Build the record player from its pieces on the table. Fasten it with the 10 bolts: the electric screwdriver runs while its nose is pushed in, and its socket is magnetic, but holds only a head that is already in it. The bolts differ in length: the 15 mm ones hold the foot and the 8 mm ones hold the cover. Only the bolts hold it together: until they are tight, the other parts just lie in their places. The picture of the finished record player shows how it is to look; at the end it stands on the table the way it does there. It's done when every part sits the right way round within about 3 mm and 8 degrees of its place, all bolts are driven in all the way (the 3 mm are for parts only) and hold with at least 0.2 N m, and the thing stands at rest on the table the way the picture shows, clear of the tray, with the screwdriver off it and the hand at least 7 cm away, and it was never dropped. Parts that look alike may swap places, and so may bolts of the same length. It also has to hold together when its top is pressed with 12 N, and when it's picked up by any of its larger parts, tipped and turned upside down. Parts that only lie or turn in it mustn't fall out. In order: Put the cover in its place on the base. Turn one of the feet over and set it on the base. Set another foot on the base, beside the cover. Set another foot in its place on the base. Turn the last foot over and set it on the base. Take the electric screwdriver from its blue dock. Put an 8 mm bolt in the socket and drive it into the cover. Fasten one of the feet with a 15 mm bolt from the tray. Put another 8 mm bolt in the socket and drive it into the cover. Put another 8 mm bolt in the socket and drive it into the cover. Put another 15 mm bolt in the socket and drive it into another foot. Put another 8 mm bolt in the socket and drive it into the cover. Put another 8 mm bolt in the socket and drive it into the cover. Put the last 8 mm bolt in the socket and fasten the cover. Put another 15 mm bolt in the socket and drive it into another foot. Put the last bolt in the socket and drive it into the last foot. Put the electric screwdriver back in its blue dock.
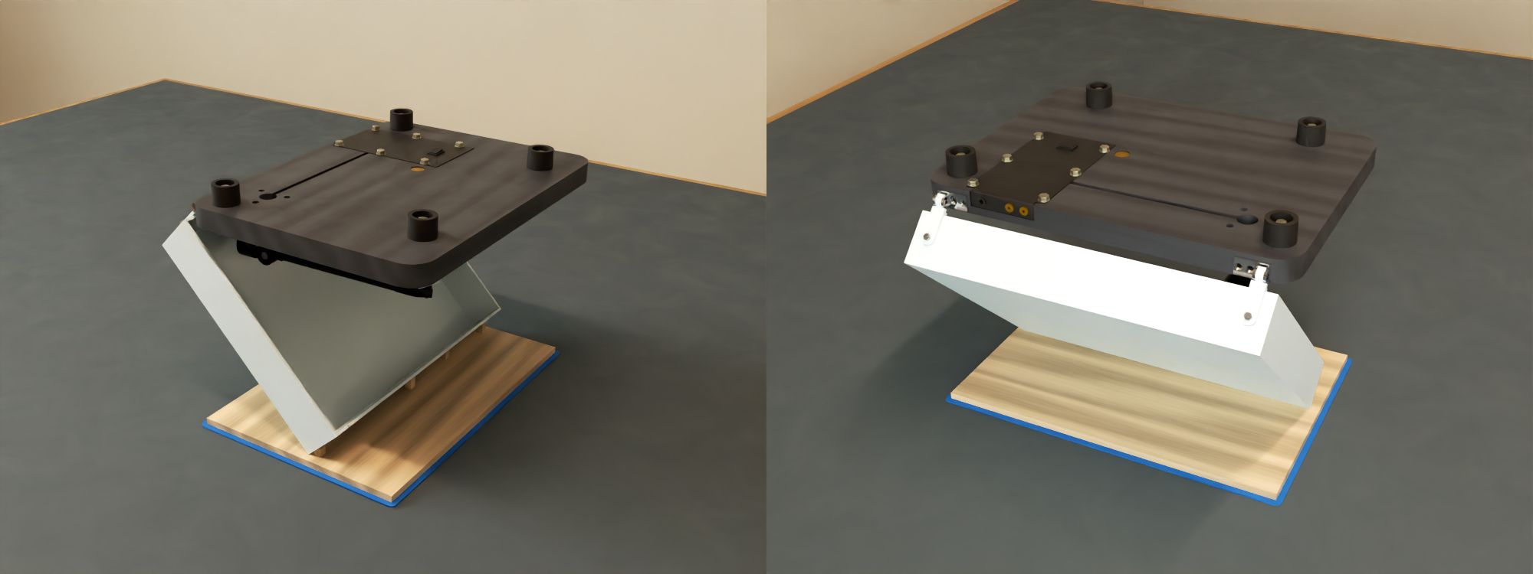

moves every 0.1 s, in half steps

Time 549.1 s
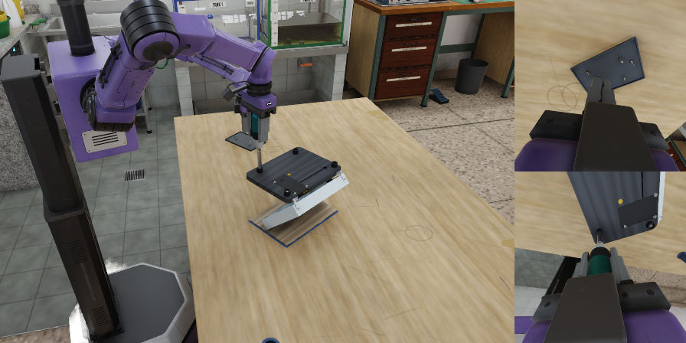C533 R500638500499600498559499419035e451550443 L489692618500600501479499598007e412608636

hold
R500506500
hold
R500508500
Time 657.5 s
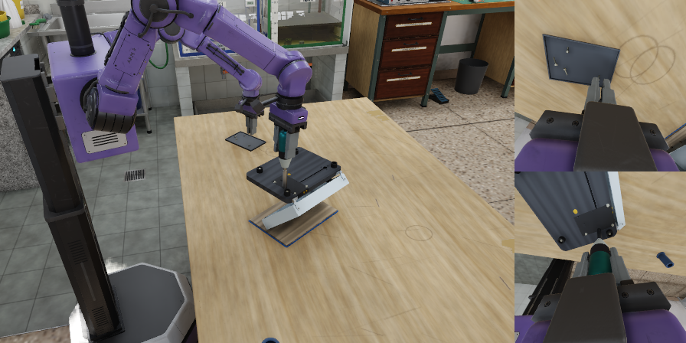C533 R517638478494600494559498419035e449541470 L492693615500600500574500433008e426590612

hold
R497508499
hold
R498508501501500502500
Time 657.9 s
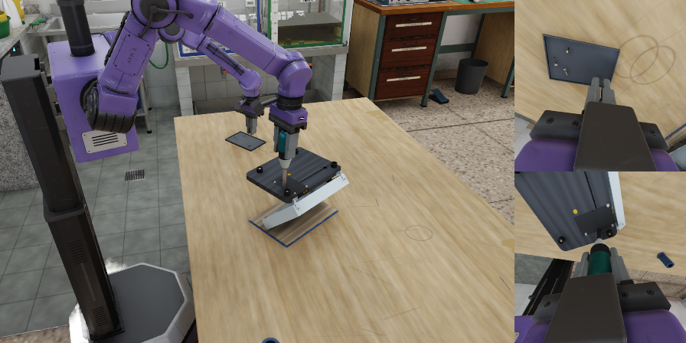C533 R517638478494600494559499419035e449541470 L492693615500600500574500433008e426590612

hold
hold
R498510501
hold
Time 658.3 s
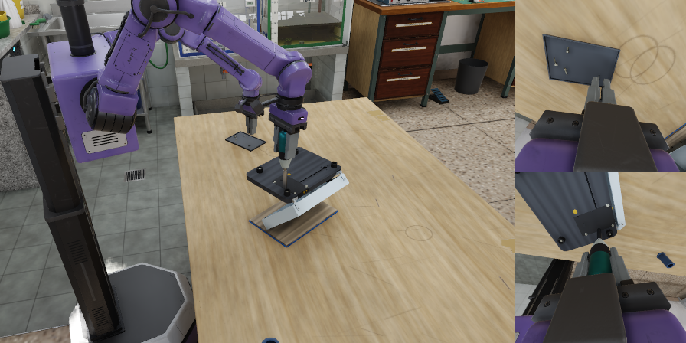C533 R517639478494600494559498419035e449541470 L492693615500600500574500433008e426590612

hold
hold
hold
hold
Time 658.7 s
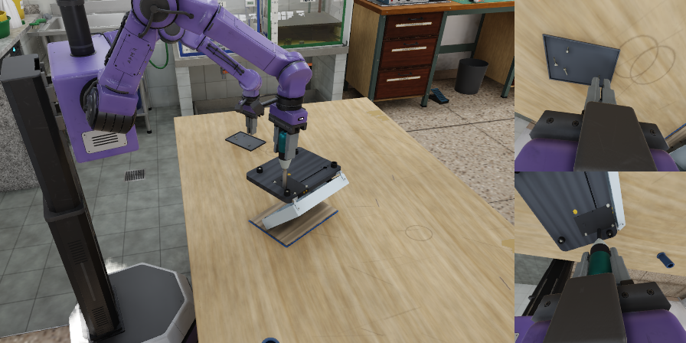C533 R517639478494600494559498419035e450541470 L492693615500600500574500433008e426590612

hold
hold
R498510501
hold
hold
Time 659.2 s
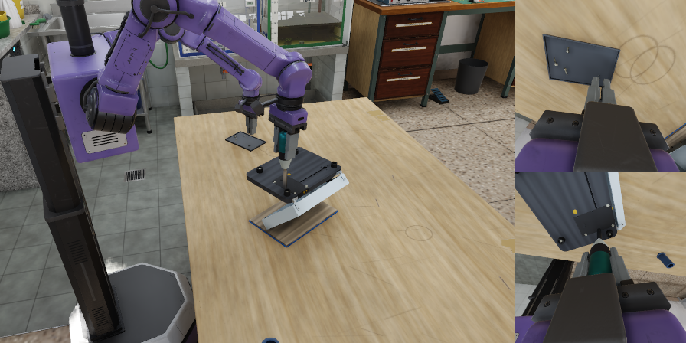C533 R517639478494600494559498419035e450541470 L492693615500600500574500433008e426590612

R498508501
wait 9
Re503502512
hold
hold
